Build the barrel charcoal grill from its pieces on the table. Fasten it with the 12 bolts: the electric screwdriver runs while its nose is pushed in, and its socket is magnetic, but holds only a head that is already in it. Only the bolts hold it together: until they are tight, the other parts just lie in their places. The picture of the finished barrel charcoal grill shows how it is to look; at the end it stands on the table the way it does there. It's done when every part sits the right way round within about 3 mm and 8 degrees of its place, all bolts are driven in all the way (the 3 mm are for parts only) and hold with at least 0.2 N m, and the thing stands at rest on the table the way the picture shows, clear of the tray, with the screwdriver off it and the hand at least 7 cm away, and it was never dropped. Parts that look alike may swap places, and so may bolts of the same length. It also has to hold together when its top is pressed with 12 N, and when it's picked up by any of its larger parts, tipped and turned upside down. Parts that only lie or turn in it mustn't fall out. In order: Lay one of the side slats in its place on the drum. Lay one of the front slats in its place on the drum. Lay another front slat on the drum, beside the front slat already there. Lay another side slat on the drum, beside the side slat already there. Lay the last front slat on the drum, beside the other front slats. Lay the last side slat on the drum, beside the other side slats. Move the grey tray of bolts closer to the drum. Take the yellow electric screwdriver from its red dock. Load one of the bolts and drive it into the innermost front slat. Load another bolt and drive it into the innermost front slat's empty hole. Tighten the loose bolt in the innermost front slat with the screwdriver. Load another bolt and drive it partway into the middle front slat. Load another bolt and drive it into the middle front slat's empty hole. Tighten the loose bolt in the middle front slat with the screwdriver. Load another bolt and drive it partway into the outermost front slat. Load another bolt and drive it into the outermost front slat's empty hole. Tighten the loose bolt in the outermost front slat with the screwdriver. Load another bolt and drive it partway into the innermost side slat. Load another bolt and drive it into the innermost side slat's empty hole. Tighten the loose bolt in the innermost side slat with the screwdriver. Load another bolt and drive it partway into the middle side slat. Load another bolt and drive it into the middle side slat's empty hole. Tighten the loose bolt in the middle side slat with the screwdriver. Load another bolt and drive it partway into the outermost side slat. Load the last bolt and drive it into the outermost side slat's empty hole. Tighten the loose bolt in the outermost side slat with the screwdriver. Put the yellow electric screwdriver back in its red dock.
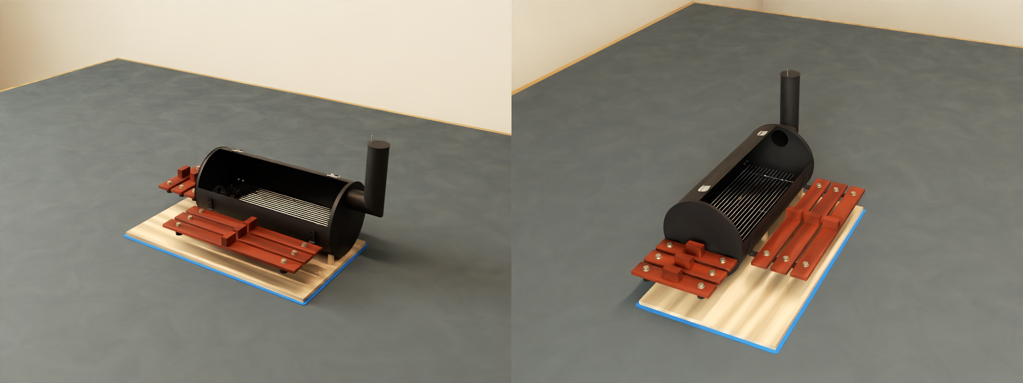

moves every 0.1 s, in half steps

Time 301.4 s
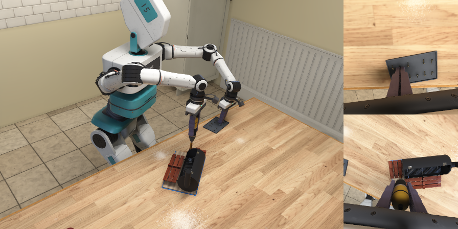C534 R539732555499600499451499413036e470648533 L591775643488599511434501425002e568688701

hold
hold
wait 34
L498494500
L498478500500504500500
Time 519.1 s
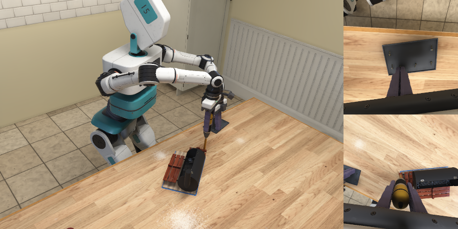C534 R558730563500600499452499412036e486653545 L585775625514598489561501579002e566707707

R497504492
R499504492
hold
R499506494
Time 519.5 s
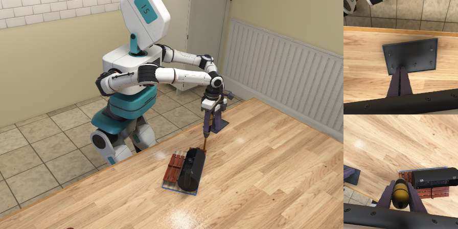C534 R557730562500600500452500412036e486653545 L585775625514598489561501579002e566707707

hold
R502504496
R504504500
R504504503
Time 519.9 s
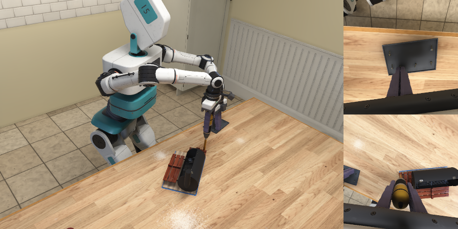C534 R558731562500600499452499412036e486654545 L585775625514598489561500579002e566707707

R505504505
R503502506
R500502504
R500502502
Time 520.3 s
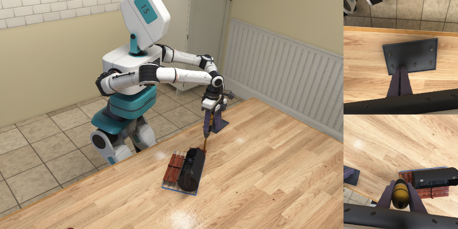C534 R558730563500600498452498412036e486653546 L585775625514598489561500579002e566707707

R500502498
R500502496
hold
hold
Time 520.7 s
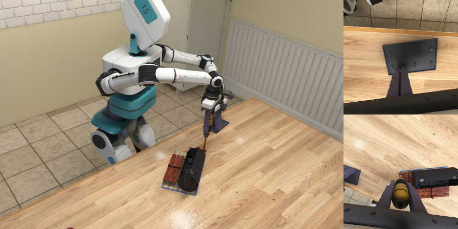C534 R557730563500600499452499412036e486653545 L585775625514598489561501579002e566707707

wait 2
R502498498
R502486498
R498478498
R489478505
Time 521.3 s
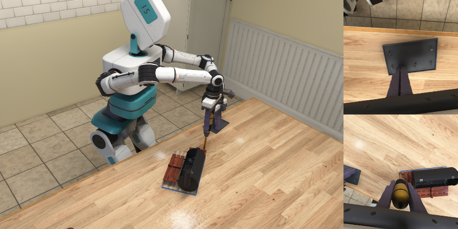C534 R557728562500600499452499412036e485653545 L585775625513598489561500579002e566707707

R485488508
R492494503
hold
hold
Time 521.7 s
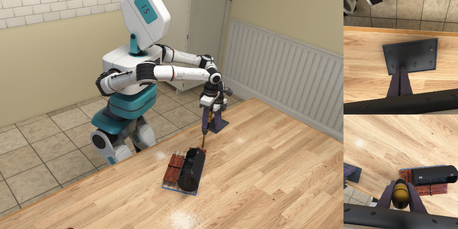C534 R555727563500600499452499412036e484651544 L585775625513598489561500579002e566707707

hold
hold
hold
hold
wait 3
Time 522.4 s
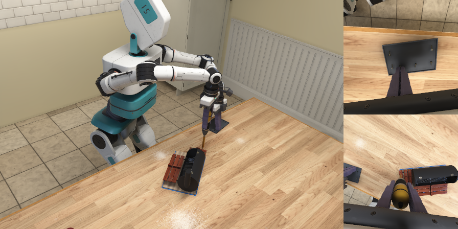C534 R555727563500600499452499412036e484651544 L585775625513598489561500579002e566707707

hold
hold
hold
hold
R506500499
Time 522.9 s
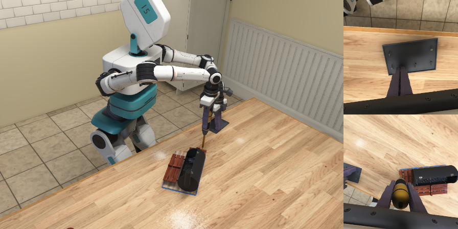C534 R555727563500600499452499412036e484651544 L585775625513598489561500579002e566707707

R512504499
R512506497
R508506497
R504504498
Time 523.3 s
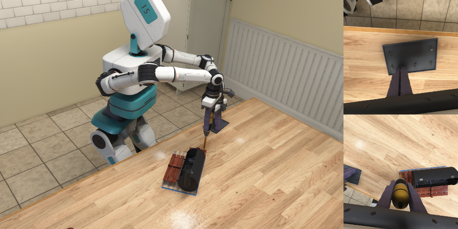C534 R557728563500600499452499412036e486653545 L585775625513598489561500579002e566707707

R502502500
hold
hold
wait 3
R500498498
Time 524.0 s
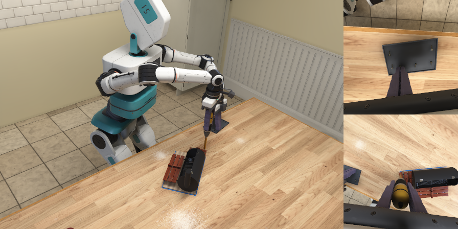C534 R558729563500600499452499412036e486653545 L585775625513598489561500579002e566707707

hold
hold
hold
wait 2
R500500500
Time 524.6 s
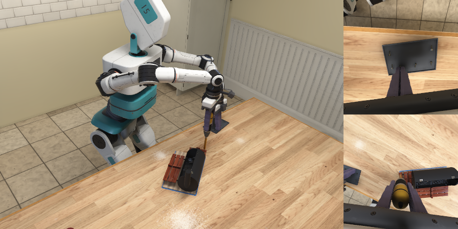C534 R558729562500600499452499412036e486653545 L585775625513598489561500579002e566707707

R498500500
hold
hold
hold
hold
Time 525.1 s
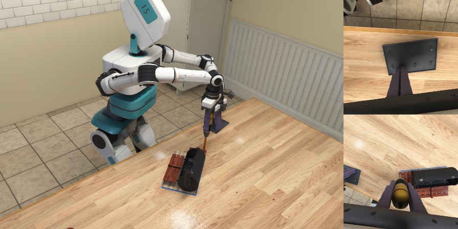C534 R557729562500600499452499412036e486653545 L585775625513598489561500579002e566707707

hold
hold
R500500502
R500502502
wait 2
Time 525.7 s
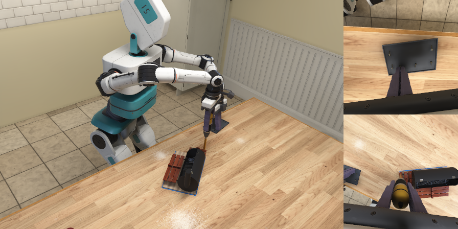C534 R557729563500600499452499412036e486653545 L585775625513598489561500579002e566707707

hold
hold
hold
hold
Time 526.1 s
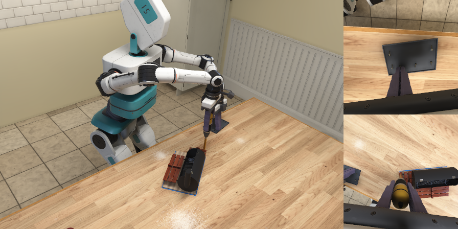C534 R557729563500600499452499412036e486653545 L585775625513598489561500579002e566707707

R502500500
hold
hold
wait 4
R500500500
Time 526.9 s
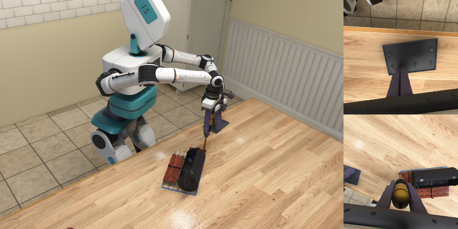C534 R558730563500600499452499412036e486653545 L585775625513598489561500579002e566707707

R498500498
R500500496
R502502498
R502504500
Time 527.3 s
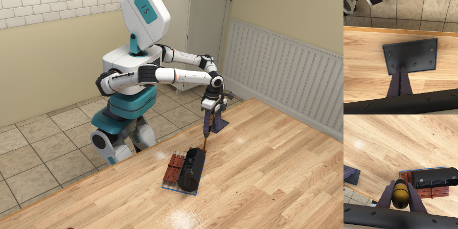C534 R557730562500600499452500412036e486654545 L585775625514598489561500579002e566707707

R500504500
hold
hold
hold
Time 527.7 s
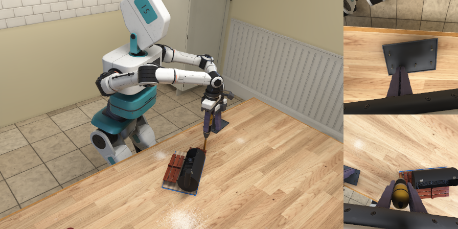C534 R557730562500600499452499412036e486654544 L585775625514598489561500579002e566707707

hold
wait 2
R502504504
R505504505
hold
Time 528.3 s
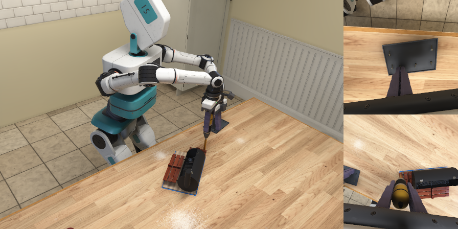C534 R558730563500600499452499412036e486654545 L585775625514598489561500579002e566707707

hold
R500504502
R500506496
R497506494e496496500
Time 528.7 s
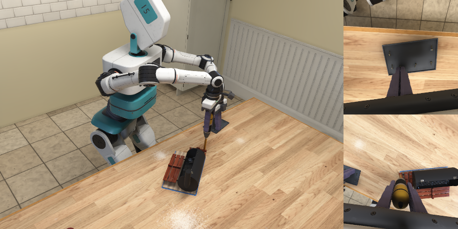C534 R558730563500600499452499412036e486654545 L585775625514598489561501579002e566707707

R497504492
R499504494
R501504494
R503502496
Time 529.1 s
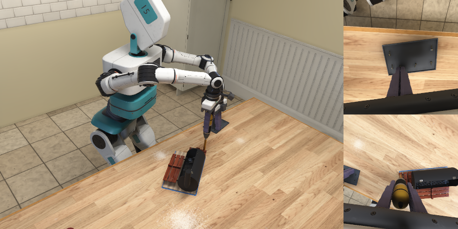C534 R557731562500600500452500412036e486653545 L585775625514598489561500579002e566707707

R504502498
R504502502
R504502503
R503502506
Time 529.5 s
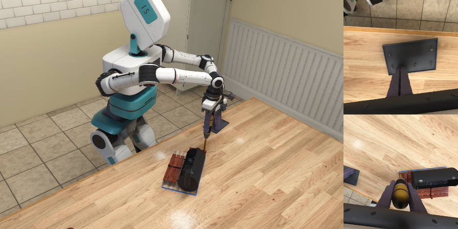C534 R558731562499600499452499412036e486654546 L585775625514598489561500579002e566707707

R503502506
R503502506
R501502506
R500502502
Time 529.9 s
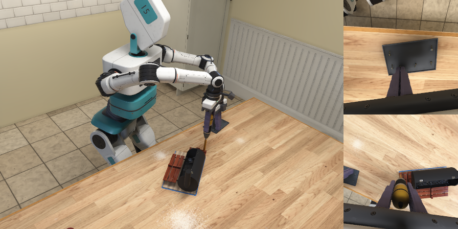C534 R558731562499600498452498412036e487653546 L585775625514598489561500579002e566707707

R500502500
R500502500
hold
hold
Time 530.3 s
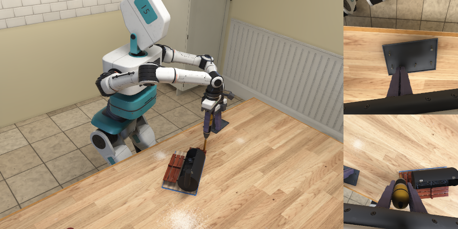C534 R557731562500600498452499412036e486653545 L585775625514598489561500579002e566707707

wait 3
R502506502
R502508502
R502510502
hold
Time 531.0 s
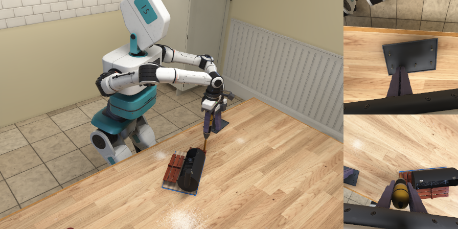C534 R558731562500600498452498412036e486653546 L585775625514598489561500579002e566707707

R500508502
hold
hold
hold
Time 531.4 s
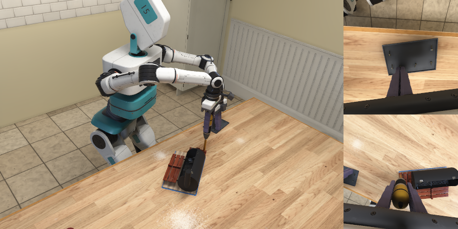C534 R557731562500600498452498412036e486653546 L585775625514598489561500579002e566707707

hold
hold
R500506502
hold
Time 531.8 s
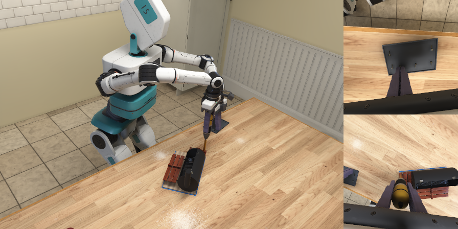C534 R557731562500600498452498412036e486653546 L585775625514598489561500579002e566707707

hold
hold
hold
hold
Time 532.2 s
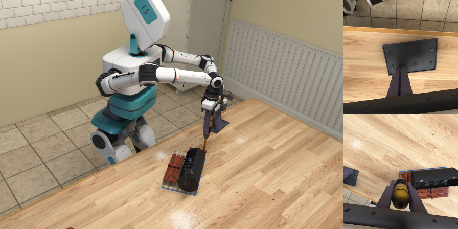C534 R557731562500600498452498412036e486653546 L585775625514598489561500579002e566707707

hold
R500502504
R501496506
R501496506
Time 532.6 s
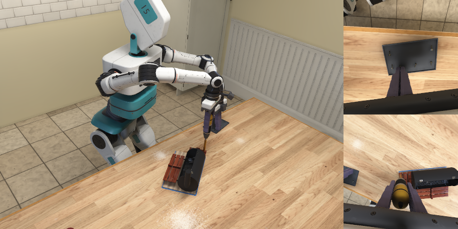C534 R557731562500600497452498412036e486653546 L585775625514598489561500579002e566707707

hold
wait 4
R502500504
R502504502
R502508502
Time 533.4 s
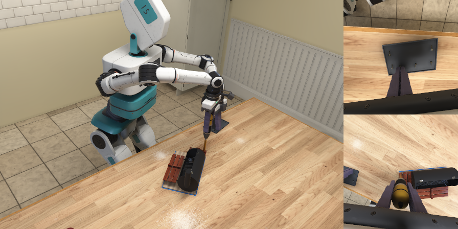C534 R558731562500600498452498412036e486653546 L585775625514598489561500579002e566707707

R502510502
hold
R502508504
R500508504
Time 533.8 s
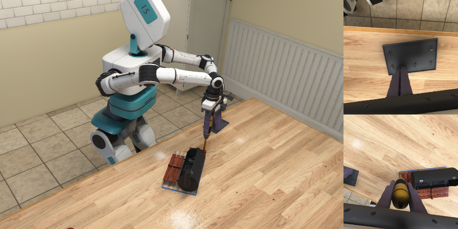C534 R558732562499600498452498412036e487654546 L585775625514598489561500579002e566707707

hold
hold
R502506504
hold
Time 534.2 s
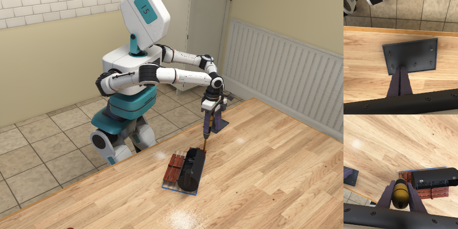C534 R558732562500600498452498412036e486654546 L585775625514598489561500579002e566707707

hold
hold
R502508502
R502506502
